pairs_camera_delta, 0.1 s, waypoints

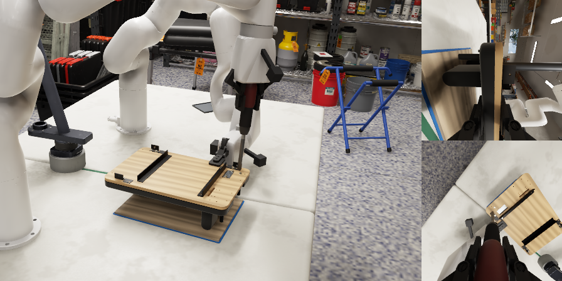R 89 -97 1054, -9 94 34, -88 8 -46, 34. L 17 67 1151, -38 39 -84, 4 -90 -43, 23. Camera 610, 5 -91 -40

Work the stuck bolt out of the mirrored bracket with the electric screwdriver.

R: position x=+1 y=+0 z=+2 rotation rx=+1.5 ry=+1.0 rz=-2.0 grip=-34 | L: position x=-1 y=+1 z=+0 rotation rx=+0.9 ry=+0.3 rz=-0.4 grip=-23
